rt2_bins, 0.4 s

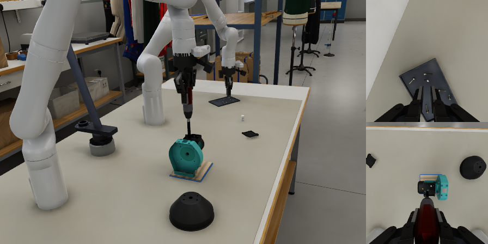R 391 13 271, 0 0 -100, 2 -100 0, 30. L 310 723 56, 0 0 -100, 47 -88 0, 14. Camera 821 -890 605, -41 82 -39, 90 42 -6

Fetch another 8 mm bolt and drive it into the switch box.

0 128 128 133 128 128 128 254 128 128 128 128 128 128 213
